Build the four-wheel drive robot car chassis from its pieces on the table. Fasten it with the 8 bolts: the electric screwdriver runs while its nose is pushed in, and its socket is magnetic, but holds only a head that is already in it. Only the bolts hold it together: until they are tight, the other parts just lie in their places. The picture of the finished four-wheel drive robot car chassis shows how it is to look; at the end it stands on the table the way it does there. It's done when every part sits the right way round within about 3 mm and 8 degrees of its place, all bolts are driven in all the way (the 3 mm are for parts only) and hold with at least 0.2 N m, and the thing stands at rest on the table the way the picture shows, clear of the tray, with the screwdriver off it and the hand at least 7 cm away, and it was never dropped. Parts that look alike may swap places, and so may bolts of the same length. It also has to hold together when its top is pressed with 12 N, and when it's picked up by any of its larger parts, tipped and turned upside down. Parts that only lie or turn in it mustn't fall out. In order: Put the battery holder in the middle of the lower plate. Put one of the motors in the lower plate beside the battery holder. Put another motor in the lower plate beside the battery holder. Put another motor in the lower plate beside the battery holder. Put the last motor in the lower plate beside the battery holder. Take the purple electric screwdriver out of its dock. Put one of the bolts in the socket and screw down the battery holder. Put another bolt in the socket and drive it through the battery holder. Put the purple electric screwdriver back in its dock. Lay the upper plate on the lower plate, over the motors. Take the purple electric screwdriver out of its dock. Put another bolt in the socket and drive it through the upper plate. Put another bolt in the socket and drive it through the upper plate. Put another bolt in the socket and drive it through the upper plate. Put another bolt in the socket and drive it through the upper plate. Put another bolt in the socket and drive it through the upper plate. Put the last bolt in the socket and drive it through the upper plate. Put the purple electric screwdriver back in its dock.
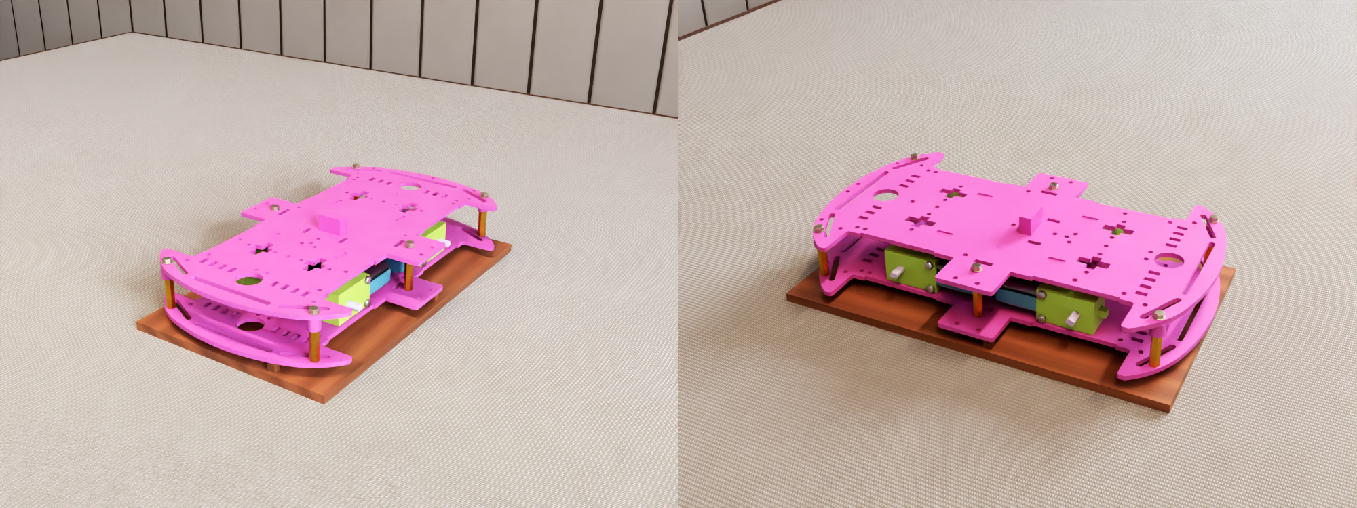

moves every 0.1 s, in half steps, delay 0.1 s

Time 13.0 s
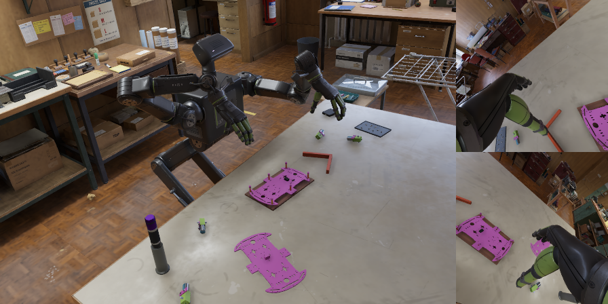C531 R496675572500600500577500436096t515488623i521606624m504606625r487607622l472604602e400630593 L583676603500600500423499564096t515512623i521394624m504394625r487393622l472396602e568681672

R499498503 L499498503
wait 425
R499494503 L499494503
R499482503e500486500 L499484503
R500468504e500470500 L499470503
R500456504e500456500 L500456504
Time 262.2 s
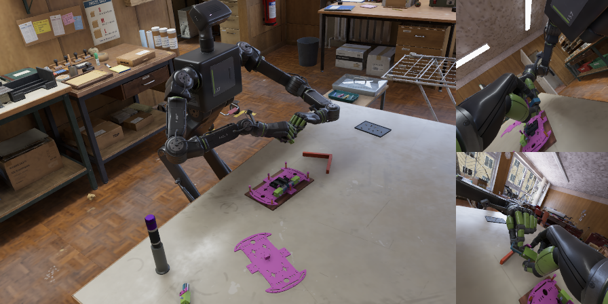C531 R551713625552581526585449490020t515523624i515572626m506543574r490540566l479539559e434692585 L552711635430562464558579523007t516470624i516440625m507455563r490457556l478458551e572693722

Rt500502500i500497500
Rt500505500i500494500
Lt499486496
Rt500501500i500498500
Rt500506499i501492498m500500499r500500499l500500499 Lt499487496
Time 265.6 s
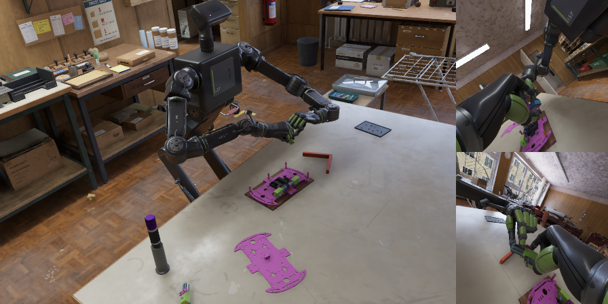C531 R550713625552581526585449490006t515532623i516561625m506545563r490543556l479542551e434692585 L552711635430562463558579523023t515479624i515427626m506456572r490459562l479461558e572693722

Lm500500502r500500502
Rt502510498 L498500501m500500502r500500502
L502496503
L509490506r500501501
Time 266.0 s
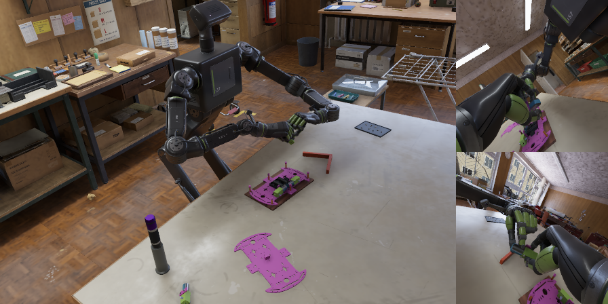C531 R550713625552581526585449490006t515532623i516561625m506545563r490543556l479542551e434692585 L552711635430562463558579523022t515479624i515427626m506456573r490459565l479461560e572694722

Rt501510497i501490497 L520480513
L531470518
R496500498501502502500e500492496 L536468527502496499500
R490500492500504504500 L539470535504494500500
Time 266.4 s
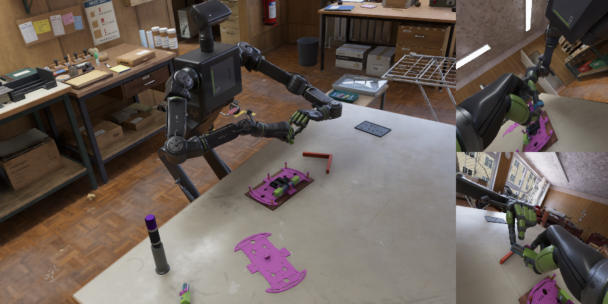C531 R550713625552581526585449490006t516532624i516561625m506545563r490543556l479542551e434692585 L556708637430562463558579523022t515479624i515427626m506457574r490460566l479461560e573692723

R484500482498510508500 L534478538512482497500
R475504471499518513500 L528488537520468494500
R465508460500524519500 L526494540526458493500
R458508449501528523500 L522498543529456493500e506470606
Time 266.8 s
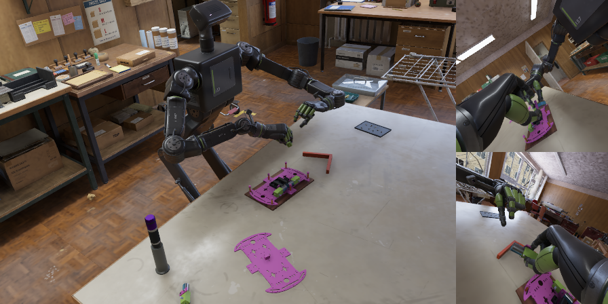C531 R547714621549585522587454483006t516532624i516561625m506545563r490543556l479542551e431691585 L564704644438567460555574538022t515479624i515427626m506457574r490460566l479461560e576689736

R455508441500532526500 L522500543527454494500
R454512435498534527500 L523504544527454494500
R452514436498532527500 L523502544528456492500
R452514436499534529500 L526500545528456492500
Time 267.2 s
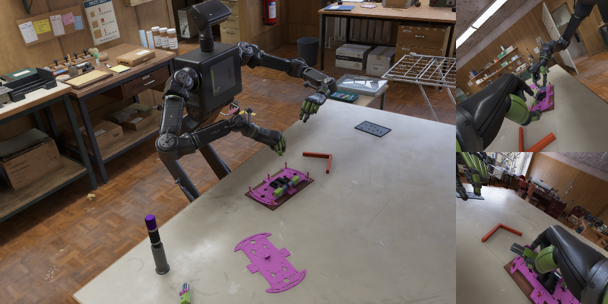C531 R538716610538592513588469465006t516532624i516561625m506545563r490543556l479542551e426687583 L570705652454578457542562566022t515479624i515427626m506457574r490460566l479461560e577681758

R449514435499534529500e492476491 L525500543529454493500
R448512436498534527500 L523500540529454493500
R452512440500532526500 L525502539528456492500
R460514445500530526500 L526506540528456492500
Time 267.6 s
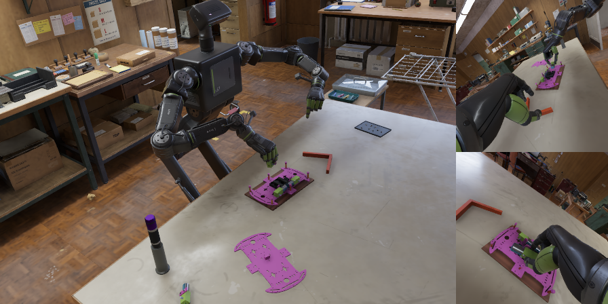C531 R527720595520598506581487443006t516532624i516561625m506545563r490543556l479542551e423682582 L577706662472589463518542589022t515479624i515427626m506457574r490460566l479461560e575669773

R468522457498524520500 L526506540529454493500
R477532472499514513500 L526506538529454493500
R485542484500508507500 L526504538529454493500
R490546492 L526504538528456492500
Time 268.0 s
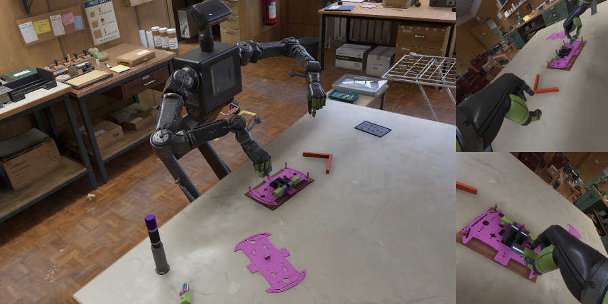C531 R518726583504600503568500427006t516532624i516561625m506545563r490543556l479542551e423682581 L584708672490597479484519597022t515479624i515427626m506457574r490460566l479461560e573661780

R494540499 L524504534525460494500
R498526501 L520504528520468494500
R501512502 L515502519516476495500
R500504500 L508500512510484496500
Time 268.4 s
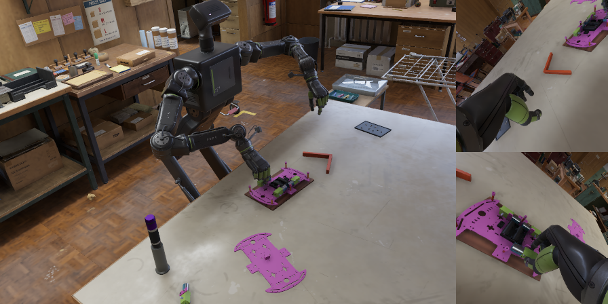C531 R516735582502600503567501426006t516532624i516561625m506545563r490543556l479542551e423685583 L589709680498600494458505591022t515479624i515427626m506457574r490460566l479461560e573659780

R498500501 L503498508
L500498504502498499500
hold
hold
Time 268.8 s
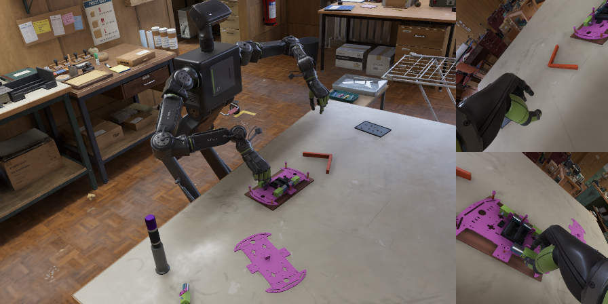C531 R517736582503600503567501426006t516532624i516561625m506545563r490543556l479542551e423685583 L591710682500600500449500586022t515479624i515427626m506457574r490460566l479461560e573660780

hold
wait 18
R503496501
R507496500498502501500
R504498500498502504500
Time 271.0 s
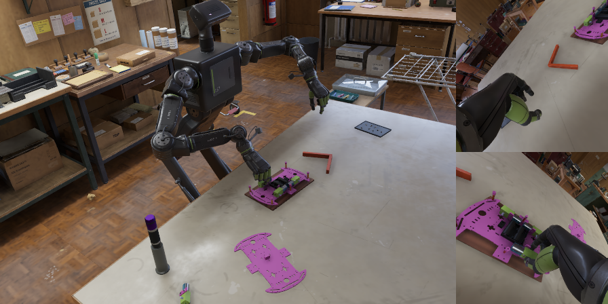C531 R517736582502600503567501426006t516532624i516561625m506545563r490543556l479542551e423685583 L591710682500600500449500586022t515479624i515427626m506457574r490460566l479461560e573660780

R503500501498502504500
R503502501
R500502500498500501500
Rt501510497i501490497
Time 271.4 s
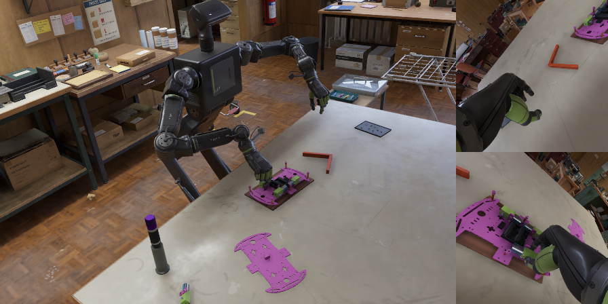C531 R518736582500600502566501425004t516533624i516559624m506545563r490543555l479542551e426686583 L592710682500600500449500586022t515479624i515427626m506456574r490460566l479461560e573660780

R499498498
R501496497
R502496499
R501498502
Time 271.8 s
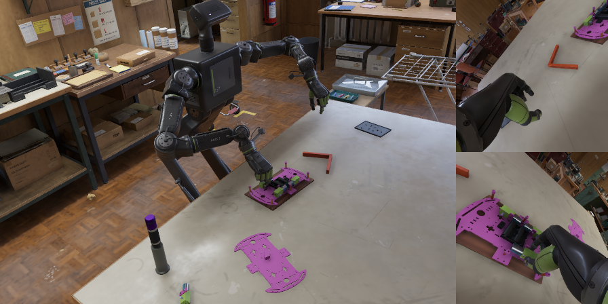C531 R518736582500600501566501425004t516533624i516559624m506545563r490543555l479542551e426686583 L591710682500600500449500586022t515479624i515427626m506456574r490460566l479461560e573660780

R499498503e502494496
R498500504501500497500
R497500502502500496500
R497502499506500494500
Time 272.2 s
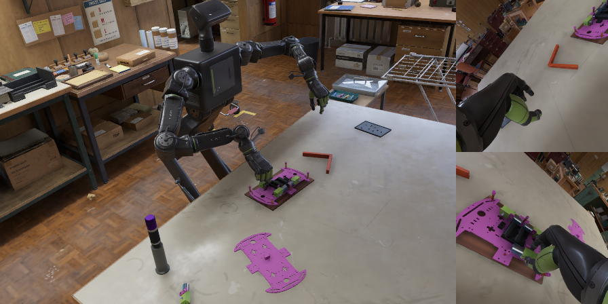C531 R518737582501600502566501425004t515533624i516559625m506545563r490543555l479542551e426686583 L592710682500600500449500586022t515479624i515427626m506456574r490460566l479461560e573660780

R495506496509500492500
R495504496507500493500
R497502499t501510497
hold
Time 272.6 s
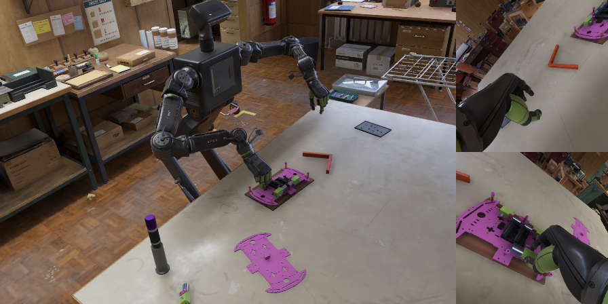C531 R518737582506600507566501425002t516534623i516557624m506545563r490543555l479542551e423685583 L591710682500600500449500586022t515479624i515427626m506456574r490460566l479461560e573660780

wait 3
Rt502510497
hold
hold
Ri501492497
